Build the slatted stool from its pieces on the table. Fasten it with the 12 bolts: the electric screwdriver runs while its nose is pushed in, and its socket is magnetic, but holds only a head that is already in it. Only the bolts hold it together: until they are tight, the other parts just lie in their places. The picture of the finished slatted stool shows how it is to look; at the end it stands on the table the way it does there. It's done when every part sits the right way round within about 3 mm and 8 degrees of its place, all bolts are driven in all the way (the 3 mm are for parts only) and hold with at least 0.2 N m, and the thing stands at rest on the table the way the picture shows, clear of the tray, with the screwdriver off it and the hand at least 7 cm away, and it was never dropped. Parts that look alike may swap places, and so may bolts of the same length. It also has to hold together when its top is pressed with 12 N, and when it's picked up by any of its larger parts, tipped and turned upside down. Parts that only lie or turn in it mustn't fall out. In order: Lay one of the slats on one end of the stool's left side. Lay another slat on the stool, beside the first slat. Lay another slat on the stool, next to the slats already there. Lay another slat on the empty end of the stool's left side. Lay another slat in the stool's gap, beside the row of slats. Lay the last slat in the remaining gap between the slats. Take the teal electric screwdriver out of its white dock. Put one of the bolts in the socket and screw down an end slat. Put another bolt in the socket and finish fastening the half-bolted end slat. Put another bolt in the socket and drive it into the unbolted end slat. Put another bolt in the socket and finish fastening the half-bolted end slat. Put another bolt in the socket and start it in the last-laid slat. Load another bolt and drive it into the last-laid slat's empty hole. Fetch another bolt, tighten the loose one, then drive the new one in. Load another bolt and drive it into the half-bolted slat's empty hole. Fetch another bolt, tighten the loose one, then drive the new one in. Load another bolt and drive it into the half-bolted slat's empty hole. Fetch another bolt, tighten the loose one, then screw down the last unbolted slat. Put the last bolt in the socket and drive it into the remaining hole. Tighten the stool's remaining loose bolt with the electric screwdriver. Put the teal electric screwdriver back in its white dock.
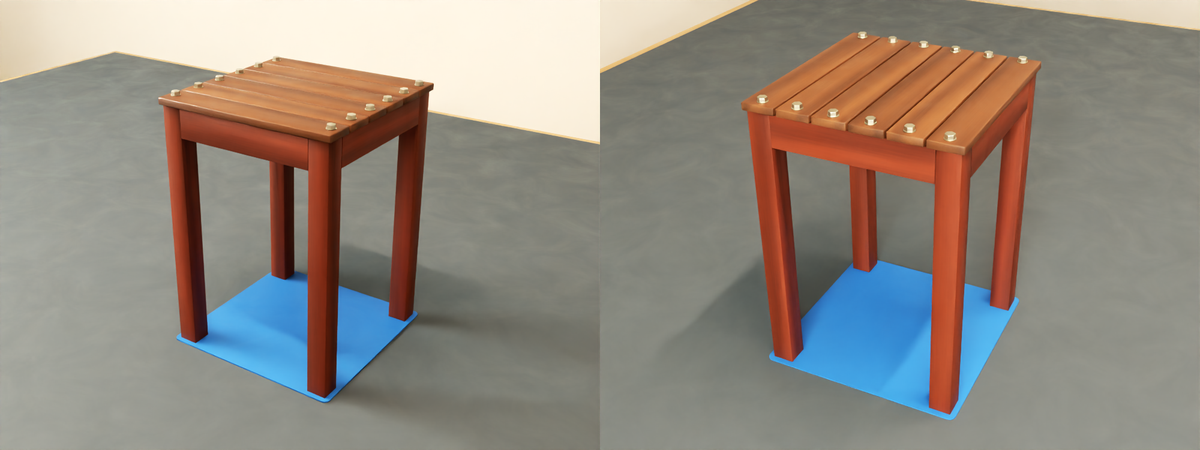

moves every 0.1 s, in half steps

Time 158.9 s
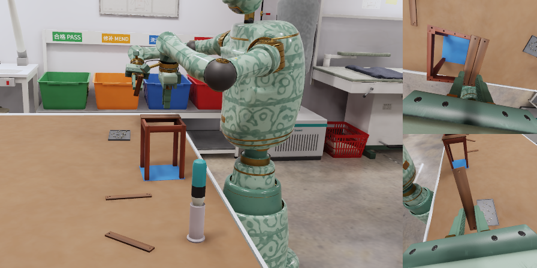C517 R431595747513560421405484472022e492555813 L470588632495599515476485596027e514549566

R535418419445466546500
R533420425445472546500
R529424430448476545500
R522438444458482536500
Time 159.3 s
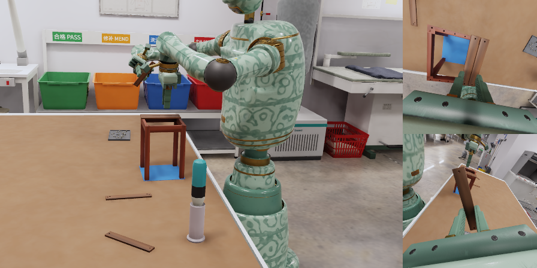C517 R437579731517532407424444467022e493558813 L470588632495599514476485596027e514549566

R517454462470488524500
R511474481484494512500
R505490493493498506500
hold
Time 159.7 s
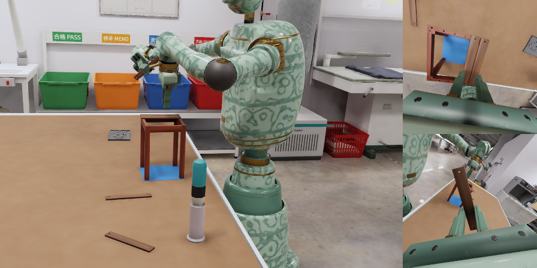C517 R440573726519521404434431472022e493560813 L470588632495599514476485596027e514549566

hold
hold
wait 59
B500502500
B500508500
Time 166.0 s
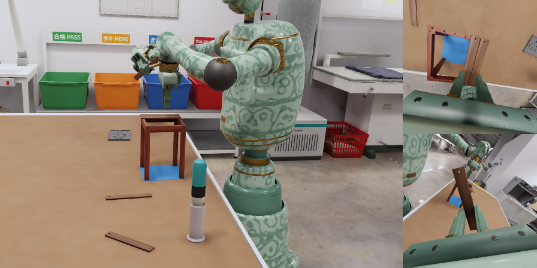C517 R440573725519521404434431472022e493560812 L470588632495599514476485596027e514549566

R501498498 B500517500
B500526500
B500534500
B500541500
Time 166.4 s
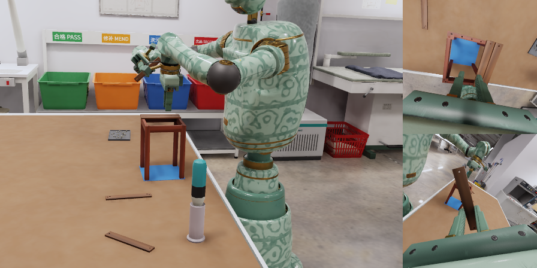C517 R442573714519521404434431472022e495560802 L473588620495599514476485596027e516548556

B500548500
B500554500
B500559499
B500562499
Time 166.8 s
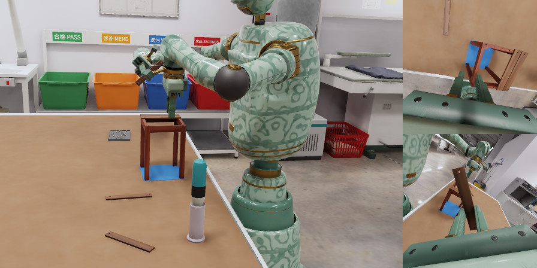C517 R447573691519521404434431472022e499560781 L477588598495599514476485596027e520548534

B500564500
B500565500
B500564500
B499562500
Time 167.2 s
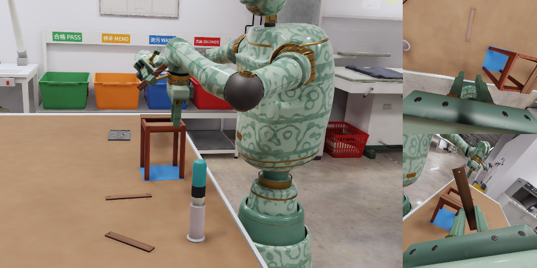C517 R452573665519521404434431472022e505560755 L483588571495599515476485596027e525549508

L502498501 B499560500
B500556500
B500550500
B500544500
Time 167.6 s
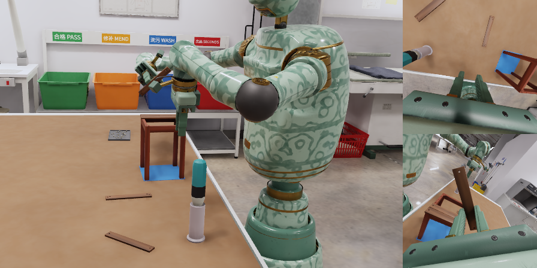C517 R457573642519521404433431472022e510560732 L487588549495599515476485596027e530548485

B500537500
B500529500
B500521500
B500512500
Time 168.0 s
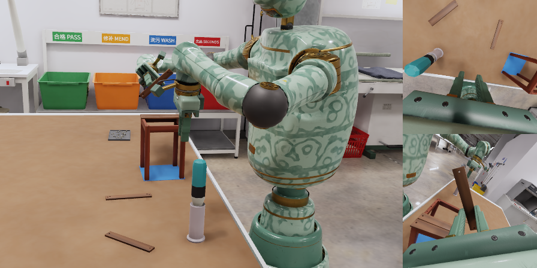C517 R459573631519521404434431472022e512560719 L490588538495599515476485596027e533548472

hold
hold
hold
hold
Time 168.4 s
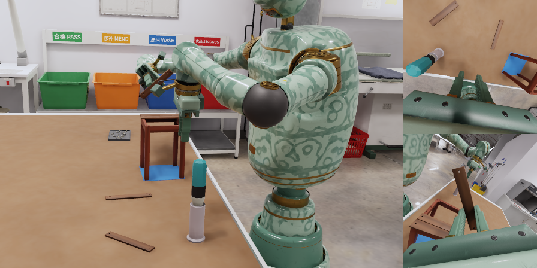C517 R459573632519521404434431472022e512560718 L490588538495599514476485596027e533548471

hold
hold
hold
hold
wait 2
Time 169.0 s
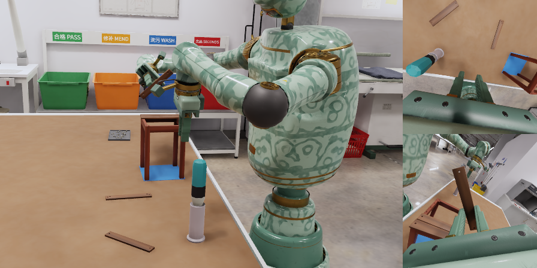C517 R459573632519521404434431472022e512560718 L490588538495599514476485596027e533548471

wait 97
R503502497503500503500 L501502494500502500505
R506506492509498508500 L500508480500506500500
R510512482521494518500 L501518459497510501500
R516518472534490528500 L498530434497516503500
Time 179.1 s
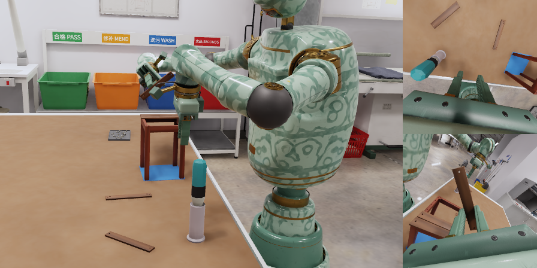C517 R460574630519529406439429466022e512559718 L489590534496599514480485597032e536549470

R520526465543488536500 L497540416495522502500
R520528463548484540500 L500546406495526502500
R522528464550480539500 L499548402495526502500
R521528466551478538500 L498548401495526502500
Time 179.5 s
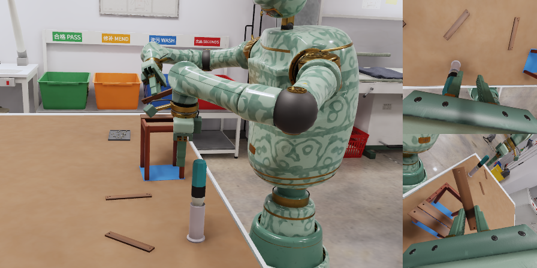C517 R464580622517562423464432437022e506556715 L489599515497599512498488599032e548549464

R521528468552476536500 L497548401495526502500
R521528468553472534500 L497546401495526502500
R521524468553470529500 L498544399495526502500
R521522468553468528500 L500544400493526501500
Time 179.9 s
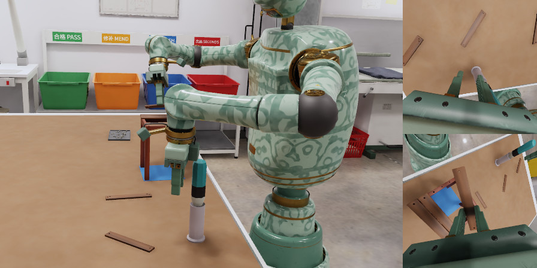C517 R468586615510589455493455411022e494551704 L488609494498600509517491598032e556549461

R520522469553468523500 L501546402493526501500
R519520471550468520500 L501546402495526502500
R517514475544472515500 L498546399495526502500
R512508481533480510500 L497548396495526502500
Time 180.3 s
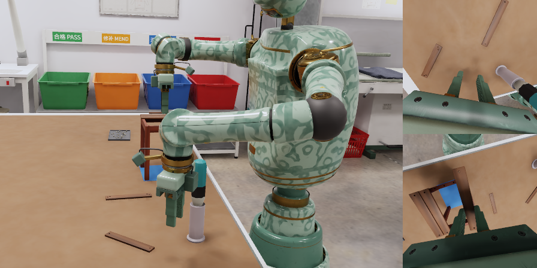C517 R472590609502600491519490402022e482542686 L488619473498600506535495594032e560551460

R507504490521488507500 L496548398493526501500
L497548401493526501500
L497546407496526500500
L497544411496526500500
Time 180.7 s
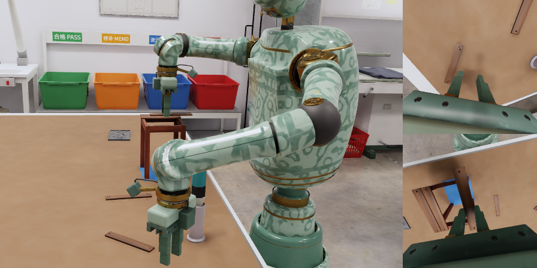C517 R473591608499600500524500403022e479539680 L488630452499600503552498585032e557554461

L498538425496522500500
L498528445496516500500
L497516466
L499506488497504501500
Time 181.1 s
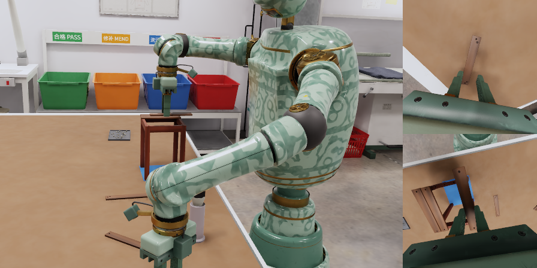C517 R473591608500600500524500403022e479539680 L488636440500600501562499578032e551557464

hold
hold
L500498500
hold
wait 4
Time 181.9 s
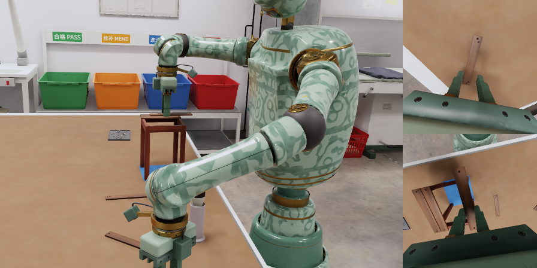C517 R473591608500600500524500403022e479539680 L488636439499600500563500578032e551557464

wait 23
R500500500
R498506499
R495514498502500501500
R487522499
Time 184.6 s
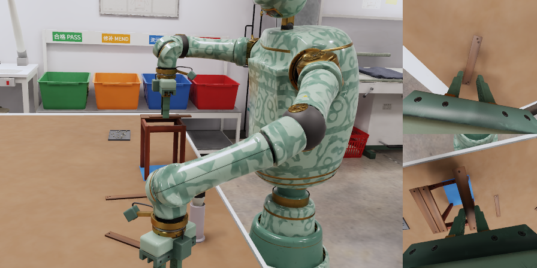C517 R472593608499600501524501403022e479540680 L488636439499600500563500578032e551557464

R481528498504500502500
R483528499
R489524500502500501500
R497514501
